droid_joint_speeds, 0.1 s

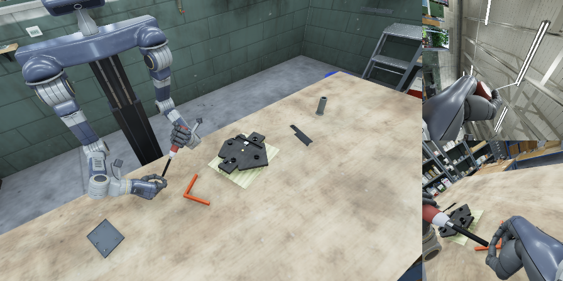R joints -1 12 1 86 57 -85 1, 423 -2 157, -46 72 -52, 88 43 -18, 0, tips 18 38 106, 19 51 107, 7 45 62, -10 43 56, -22 42 51. L joints 19 -12 -16 86 150 -77 -22, 374 102 356, -13 -62 78, -96 -12 -26, 0, tips 36 -63 102, 19 -35 72, 6 -34 71, -9 -31 65, -22 -30 63. Torso joints 650. Base. Camera 1007 -14 829, -67 30 -68, 51 85 -12

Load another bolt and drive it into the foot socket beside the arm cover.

[-0.01, -0.02, 0.00, 0.01, 0.00, 0.01, 0.00, 1.00, 0.000, 0.000, 0.000, 0.000, 0.000, 0.000, 0.000, 0.000, 0.000, 0.000, 0.000, 0.000, 0.000, 0.000, 0.000, 0.00, 0.00, 0.00, 0.00, 0.00, 0.00, 0.00, 0.99, 0.000, 0.000, 0.000, 0.000, 0.000, 0.000, 0.000, 0.000, 0.000, 0.000, 0.000, 0.000, 0.000, 0.000, 0.000, 0.000, 0.000, 0.000, 0.00]
